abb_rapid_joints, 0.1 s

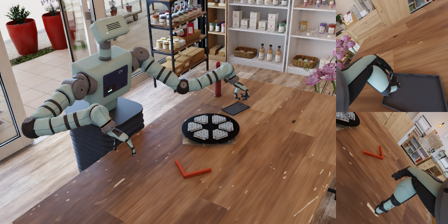R joints 19 81 -3 130 86 -81 62, 454 -320 149, 1 0 -100, 98 17 1, 81, tips 13 -11 103, 18 87 105, 3 89 105. L joints 63 19 71 67 22 -98 3, 609 520 55, 6 -25 -97, -92 -39 4, 5, tips 15 -27 90, 15 -52 91, 5 -37 62. Torso joints 184. Base. Camera 1388 -1171 1007, -54 69 -48, 80 59 -7
T_ROB_R: MoveAbsJ [18.9,81.1,-3.1,130.0,85.7,-80.9,61.8], vmax, fine, tool0;
T_ROB_R: g_MoveTo 80.6;
T_ROB_R: Set_thumb [13.0,-10.5,103.0];
T_ROB_R: Set_index [17.6,87.4,104.8];
T_ROB_R: Set_middle [3.1,89.1,105.3];
T_ROB_L: MoveAbsJ [62.8,19.2,70.6,66.6,21.7,-98.2,3.4], vmax, fine, tool0;
T_ROB_L: g_MoveTo 5.1;
T_ROB_L: Set_thumb [14.6,-26.8,90.3];
T_ROB_L: Set_index [14.9,-52.1,91.3];
T_ROB_L: Set_middle [5.1,-36.8,61.9];
Set_torso [184.2];
Set_base [0.0,0.0,0.0];

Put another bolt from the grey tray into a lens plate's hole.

T_ROB_R: Set_thumb [13.2,-10.6,103.0];
T_ROB_R: Set_index [17.6,88.8,104.0];
T_ROB_R: Set_middle [3.1,89.3,105.2];
T_ROB_L: MoveAbsJ [60.6,22.3,71.0,61.2,24.5,-95.7,-1.5], vmax, fine, tool0;
T_ROB_L: g_MoveTo 4.9;
T_ROB_L: Set_index [14.8,-52.2,91.3];
T_ROB_L: Set_middle [4.8,-36.9,61.4];
Set_base [0.1,-0.1,0.0];
